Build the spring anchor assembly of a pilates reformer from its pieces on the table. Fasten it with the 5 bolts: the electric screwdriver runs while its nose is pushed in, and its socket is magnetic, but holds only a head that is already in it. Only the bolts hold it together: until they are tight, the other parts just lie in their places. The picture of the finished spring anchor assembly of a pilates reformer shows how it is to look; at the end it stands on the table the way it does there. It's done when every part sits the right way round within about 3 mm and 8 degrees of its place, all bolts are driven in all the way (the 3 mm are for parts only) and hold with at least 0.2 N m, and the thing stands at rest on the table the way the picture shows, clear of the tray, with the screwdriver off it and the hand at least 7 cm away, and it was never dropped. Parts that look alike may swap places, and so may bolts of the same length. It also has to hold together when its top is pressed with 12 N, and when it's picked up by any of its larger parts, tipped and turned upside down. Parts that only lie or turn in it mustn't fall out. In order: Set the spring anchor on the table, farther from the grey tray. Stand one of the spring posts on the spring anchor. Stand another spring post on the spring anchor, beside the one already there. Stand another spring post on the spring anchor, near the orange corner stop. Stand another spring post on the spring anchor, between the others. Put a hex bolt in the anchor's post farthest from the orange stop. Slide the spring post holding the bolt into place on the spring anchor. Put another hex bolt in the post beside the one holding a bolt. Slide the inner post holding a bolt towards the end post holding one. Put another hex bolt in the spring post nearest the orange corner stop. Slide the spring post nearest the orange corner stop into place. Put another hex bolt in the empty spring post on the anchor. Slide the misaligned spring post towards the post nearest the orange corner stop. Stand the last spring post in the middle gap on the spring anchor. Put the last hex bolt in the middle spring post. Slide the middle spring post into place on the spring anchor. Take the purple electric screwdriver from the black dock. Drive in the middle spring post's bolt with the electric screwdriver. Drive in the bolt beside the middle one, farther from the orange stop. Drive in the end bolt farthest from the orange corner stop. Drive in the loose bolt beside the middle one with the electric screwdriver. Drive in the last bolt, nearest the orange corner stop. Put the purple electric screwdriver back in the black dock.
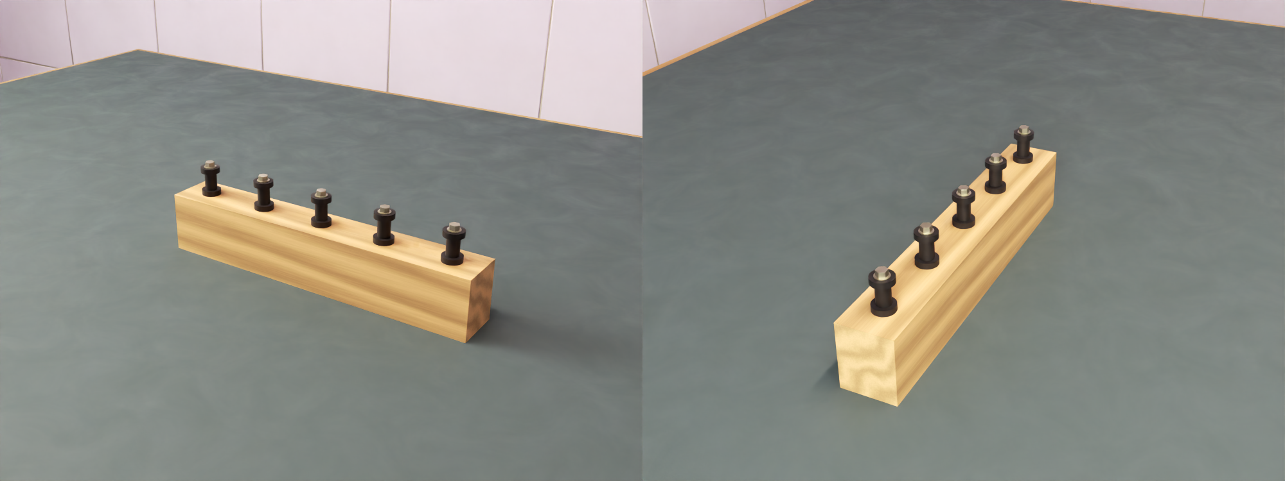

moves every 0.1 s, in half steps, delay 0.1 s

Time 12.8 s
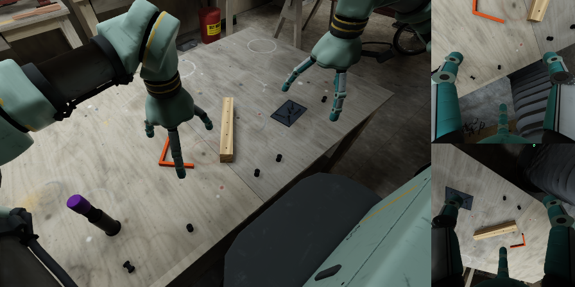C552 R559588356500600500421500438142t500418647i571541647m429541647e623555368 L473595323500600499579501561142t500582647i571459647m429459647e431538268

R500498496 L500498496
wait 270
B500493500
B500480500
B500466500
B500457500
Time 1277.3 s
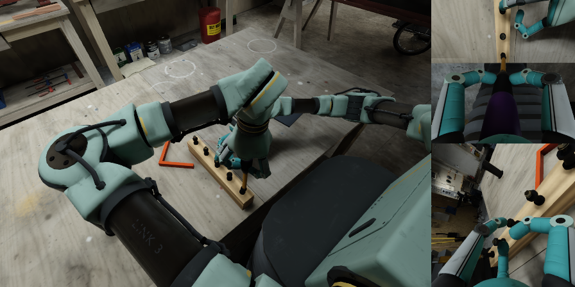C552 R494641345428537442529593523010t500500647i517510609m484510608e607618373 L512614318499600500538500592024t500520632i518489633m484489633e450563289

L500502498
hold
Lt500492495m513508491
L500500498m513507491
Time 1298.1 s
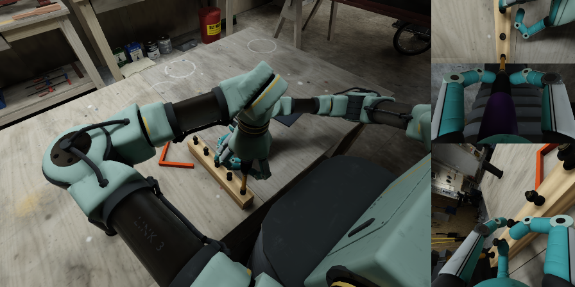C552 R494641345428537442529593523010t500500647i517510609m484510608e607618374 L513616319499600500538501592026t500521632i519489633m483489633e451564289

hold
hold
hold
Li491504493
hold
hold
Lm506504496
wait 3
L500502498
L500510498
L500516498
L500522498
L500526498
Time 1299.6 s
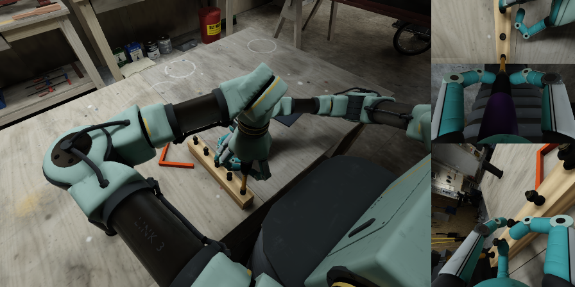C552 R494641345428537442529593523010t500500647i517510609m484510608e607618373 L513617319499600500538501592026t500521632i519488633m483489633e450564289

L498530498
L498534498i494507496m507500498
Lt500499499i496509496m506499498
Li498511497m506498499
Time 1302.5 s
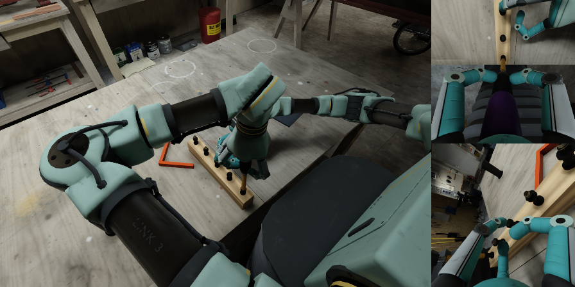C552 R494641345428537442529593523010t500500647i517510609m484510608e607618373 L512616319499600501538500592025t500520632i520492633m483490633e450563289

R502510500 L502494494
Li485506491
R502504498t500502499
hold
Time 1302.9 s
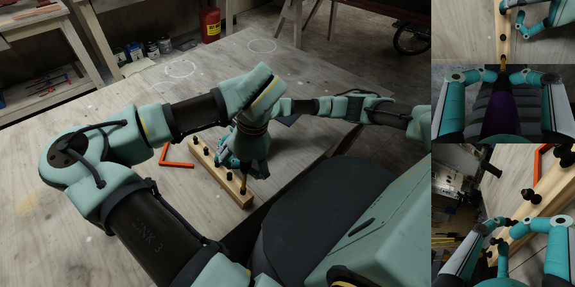C552 R495642345427537442529593523011t500497648i517510609m484510608e608619373 L512616319499600501538500592024t500520632i520492633m483490633e450563289

Rt500504498 Li486506490
hold
Rt500505497 Li486507490m512506491
hold
Rt500506497
hold
Rt500506497 Li486507491
Rt500507497
Lt500491494
Rt500507496
Rt500507496 Lm513506491
Rt500507496
Rt500507496
Rt500508496
hold
Rt500508495
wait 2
Li487507491
hold
Rt500508495
hold
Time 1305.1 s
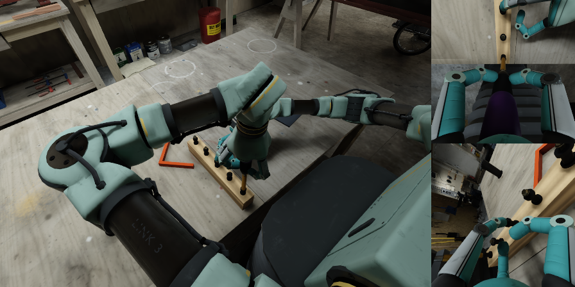C552 R494642345427537442529593523010t500500647i517510609m484510608e608619373 L512616318499600501538500592024t500520632i520493633m484490633e450563289

Li487507491
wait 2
Rt500508496
Li487508491
L500492498m512506492
Rt500509495 L500488498
L500478498
R502502498 L500470496e500490498
R500498498e496498500 L484466503
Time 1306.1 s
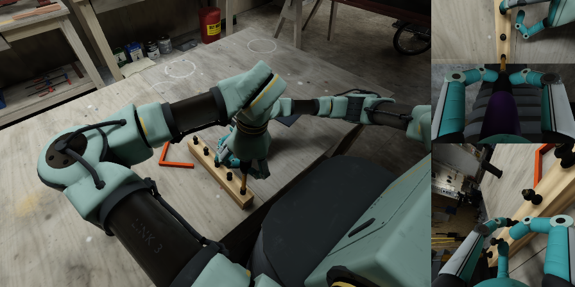C552 R494642345427537442529593523010t500500647i517510609m484510608e608619373 L512614318499600500538500592024t500519632i520494633m484489633e450562288

R500494496 L464470511
R500490496 L431474526
R500490494 L403482539
Rt500503498 L388486550
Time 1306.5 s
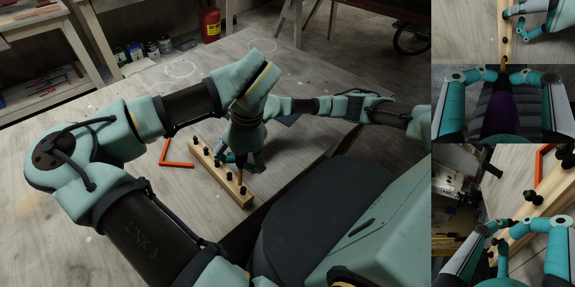C552 R494641345427537442529593523013t500505644i517510609m484510608e607618373 L508610320499600500538500592024t500519632i520494633m484489633e448560286

Rt500502499 L382488560500500500500t500491494
Rt500501500 L392490574500500500500
Rt500500501 L407496587m512506492
Rt500499501 L429496602500500500500e523496535
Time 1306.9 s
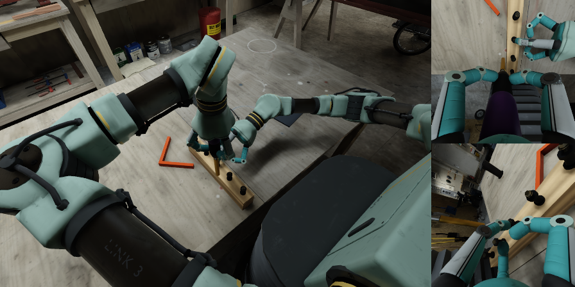C552 R494641345427537442529593523015t500508643i517510609m484510608e607618373 L491609329500600500538500592024t500519632i520494633m484489633e443556279

Rt500498501 L450498614500500500500
Rt500497501 L472500609
Rt500496502 L491502594
Rt500495503 L506504568
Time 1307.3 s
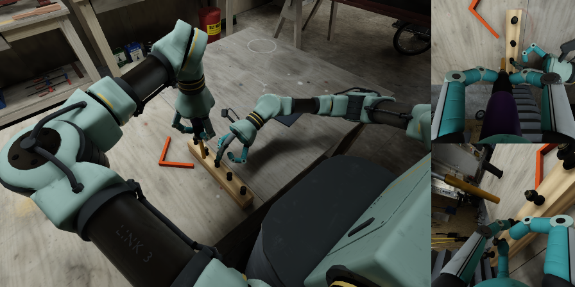C552 R494641345428537442529593523014t500506643i517510609m484510608e608618373 L481609346500600499538501592024t500519632i520494633m484489633e448555285

Rt500494503 L515504543
R500496496
Rt500498501 L510498508
hold
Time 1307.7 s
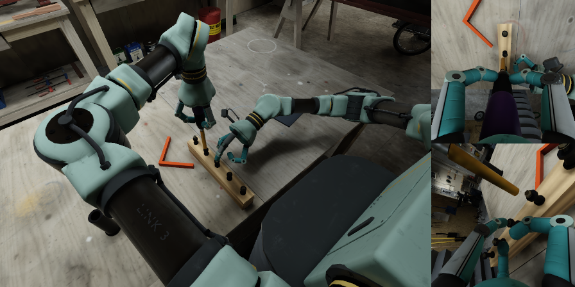C552 R494641345428537442529593523010t500500647i517510609m484510608e607618373 L483611355500600499538501592024t500519632i520494633m484489633e453555291

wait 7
L500496498
hold
hold
hold
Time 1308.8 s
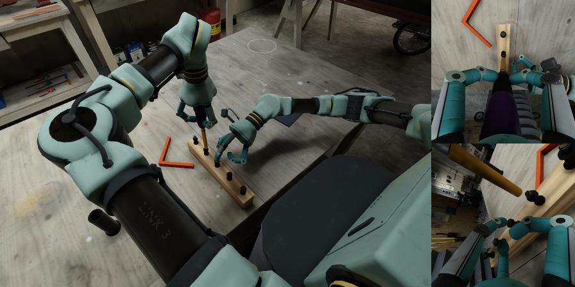C552 R494641345428537442529593523010t500500647i517510609m484510608e607618373 L483611355500600499538501592024t500519632i520494633m484489633e454555292

hold
Li487507492
hold
hold
hold
Lt500491493
hold
hold
hold
hold
hold
hold
hold
hold
hold
hold
hold
hold
Lm511507492
hold
hold
hold
hold
hold
hold
hold
hold
hold
hold
hold
hold
Lt500490493
hold
hold
hold
hold
hold
hold
hold
hold
hold
hold
hold
hold
hold
hold
hold
hold
Li487508492
hold
Lm511506493
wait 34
Lm510507493
hold
hold
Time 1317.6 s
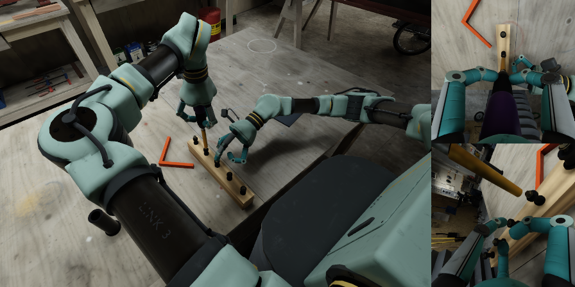C552 R494641345428537442529593523010t500500647i517510609m484510608e607618373 L483611355500600499538501592024t500519632i520494633m484489633e454555292

hold
hold
hold
Lm510506493
hold
hold
hold
hold
hold
hold
hold
hold
hold
hold
hold
hold
hold
hold
hold
hold
hold
hold
hold
hold
hold
hold
hold
hold
hold
hold
hold
hold
hold
hold
hold
Li487508491
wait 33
Lm510506494
L502500498502500502500
L502504498504500504500
L502508498508500506500
L502508496508500508500
L504508496
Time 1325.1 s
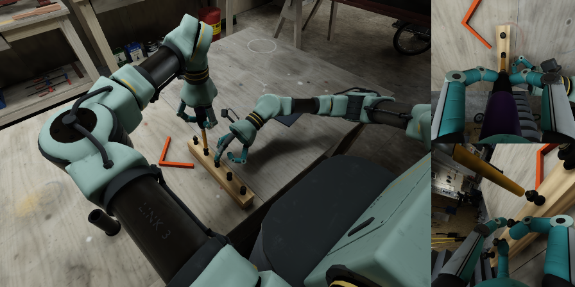C552 R494641345428537442529593523010t500500647i517510609m484510608e607618373 L483612356498600501538499592024t500519632i520494633m484489633e453556291

L504510496
L502512496
L502512498
L502512496
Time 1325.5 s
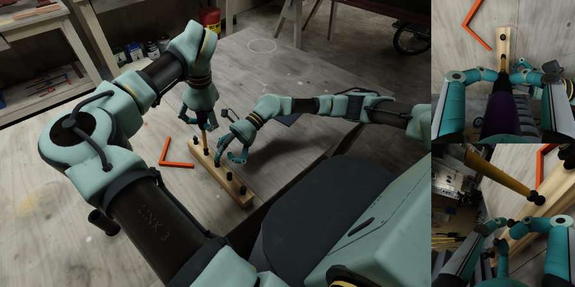C552 R494641345428537442529593523010t500500647i517510609m484510608e607618373 L484613356496600503538498592024t500519632i520494633m484489633e453557291

L500514496
hold
hold
hold
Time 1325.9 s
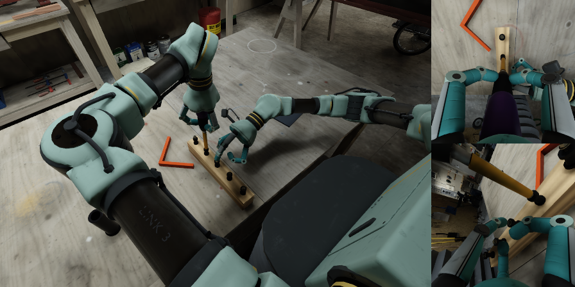C552 R494641345428537442529593523010t500500647i517510609m484510608e607618373 L484615356496600504538498592024t500519632i520494633m484489633e453558291

hold
hold
hold
hold
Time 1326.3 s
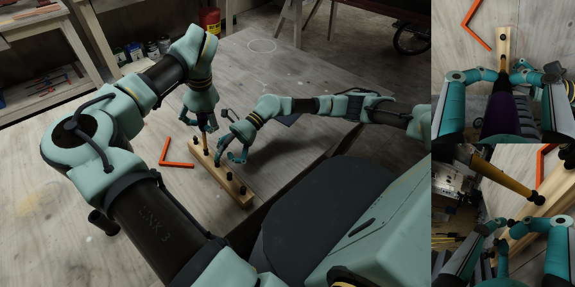C552 R494641344428537442529593523010t500500647i517510609m484510608e607618373 L484615355496600503538499592024t500519632i520494633m484489633e453558291

hold
L502500498
L502494500
hold
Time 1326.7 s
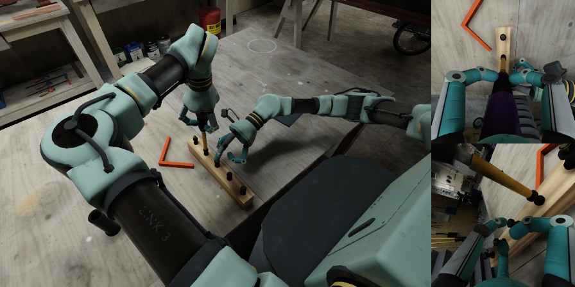C552 R494641345428537442529593523010t500500647i517510609m484510608e607618373 L484615355496600503538499592024t500519632i520494633m484489633e453558292

hold
hold
hold
hold
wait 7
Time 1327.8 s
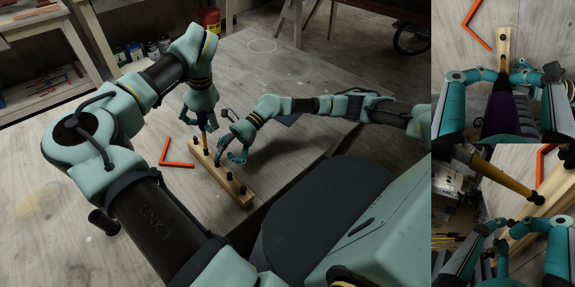C552 R494641345428537442529593523010t500500647i517510609m484510608e607618373 L484614356496600503538499592024t500519632i520494633m484489633e453558292

hold
hold
hold
Lm510507493
Li487508492
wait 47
Li486507491
hold
L500498498
hold
L500500498
L500504498
L500508498
L500512498
L500514498
hold
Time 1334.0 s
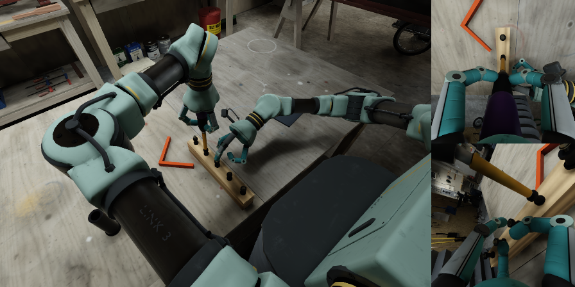C552 R494641344428537442529593523010t500500647i517510609m484510608e607618373 L484615356496600503538499592024t500519632i520493633m484489633e453558292

Li487508492
L502508498
hold
hold
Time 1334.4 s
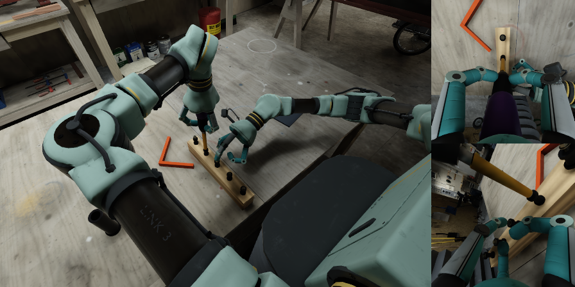C552 R494641344428537442529593523010t500500647i517510609m484510608e607618373 L484615356496600503538499592024t500519632i520494633m484489633e453558292

Li487507492
L500508496
hold
L500510498
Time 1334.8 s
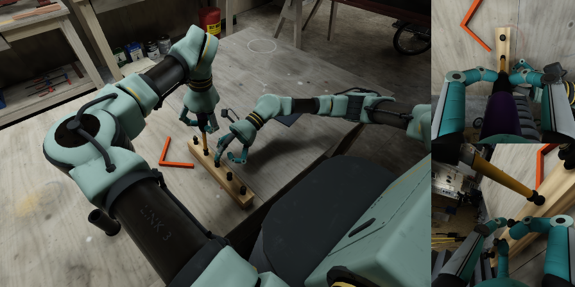C552 R494641344428537442529593523010t500500647i517510609m484510608e607618373 L484616356496600503538499592024t500519631i520493633m484489633e453559292

L500506498
L500498498
L500492498
L500492498
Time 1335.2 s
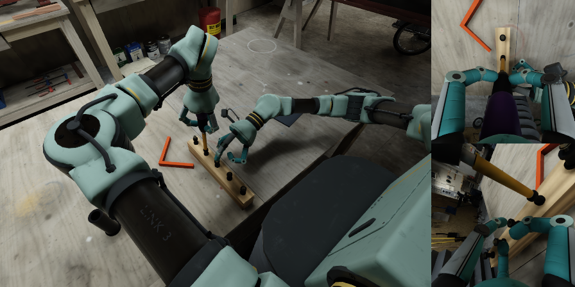C552 R494641344428537442529593523010t500500647i517510609m484510608e607618373 L483616356496600503538499592024t500519632i520493633m483489633e453559292

Li487508491
hold
hold
hold
hold
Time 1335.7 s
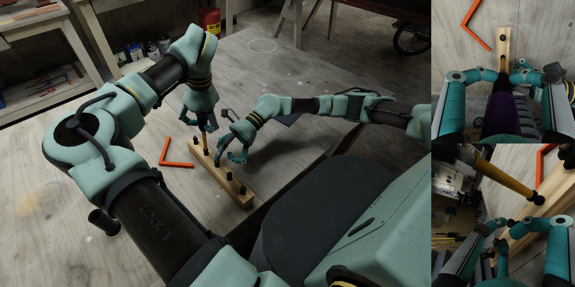C552 R494641345428537442529593523010t500500647i517510609m484510608e607618373 L483615356496600503538499592024t500519632i520494633m484489633e453558292

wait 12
Lt500491494i487507492m510507493
L500498498t500496497i494504496m505503497
L498498498t500501500i499500500m500500501
L496496496t500502500i501499500m499499500
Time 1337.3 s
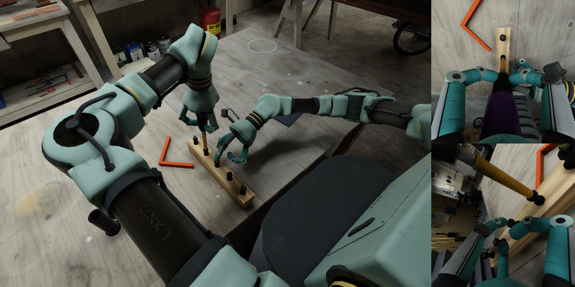C552 R494641345428537442529593523010t500500647i517510609m484510608e607618373 L483615356496600503538499592025t500519632i520494633m483489633e453558292

L496496496
L496496496500500498500
L496496498498500496500
L498496498498500494500
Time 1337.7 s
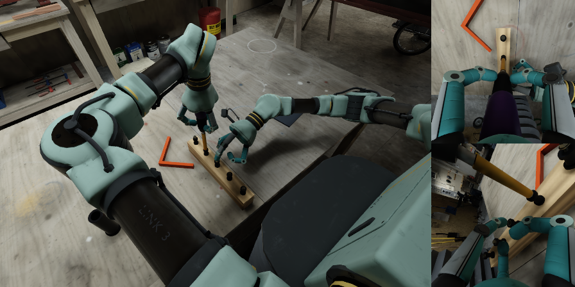C552 R494641345428537442529593523010t500500647i517510609m484510608e607618373 L483615356497600503538499592028t500521632i521493634m482488634e453558291

L500498498496500494500
L502504498496500494500m501501499
L502514496
L502526496i500501499
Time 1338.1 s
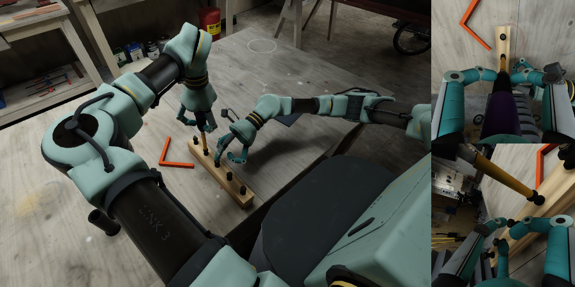C552 R494641345428537442529593523010t500500647i517510609m484510608e607618373 L483615356500600501538499593028t500521632i522493634m482488633e453558292

L502536496
L502542496
L500550496i499500500
L500554496
